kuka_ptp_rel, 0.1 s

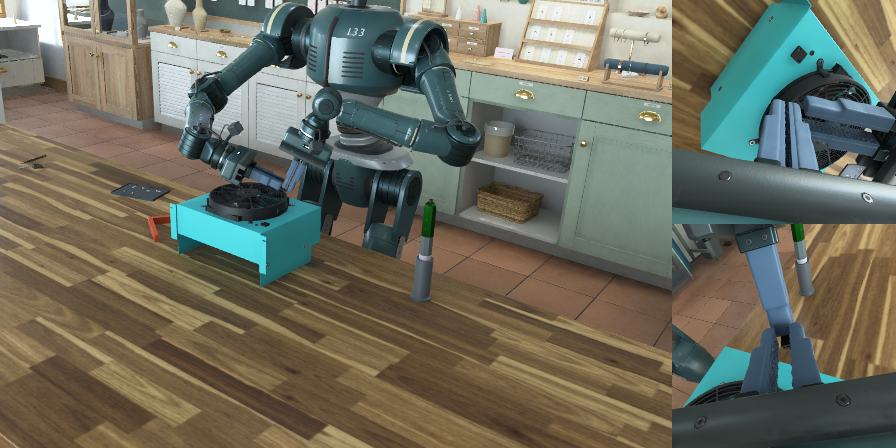R joints 62 9 -72 55 -51 75 -90, 461 101 230, -45 81 -37, 87 48 -1, 12. L joints 51 44 -55 114 -113 83 88, 447 126 227, 19 -33 -93, 46 -80 38, 2. Torso joints 471. Base. Camera 1639 1103 770, -75 -53 -38, -59 80 5

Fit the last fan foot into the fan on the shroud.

R: PTP_REL {A1 0.04, A2 -0.08, A3 0.02, A4 -0.17, A5 0.01, A6 0.07, A7 -0.06}
R: GRIP(9.3)
L: GRIP(0.0)
